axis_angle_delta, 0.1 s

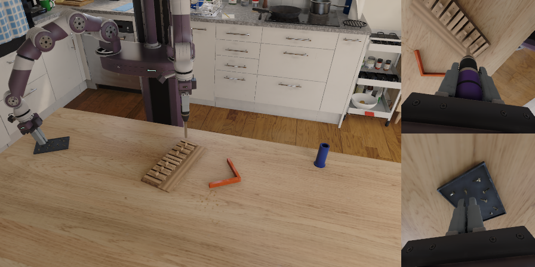R 478 -357 39, -4 27 -96, -99 -15 0, 7. L 370 293 249, 0 1 -100, -94 -35 0, 36. Base. Camera 1396 602 876, -79 -19 -58, -23 97 0

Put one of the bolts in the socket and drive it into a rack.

right rotation: -0.52 -0.42 -0.74 0.1; gripper: 0.9
left position: 0.0 0.0 0.1; gripper: 2.6
base: 0.0 0.0 0.0
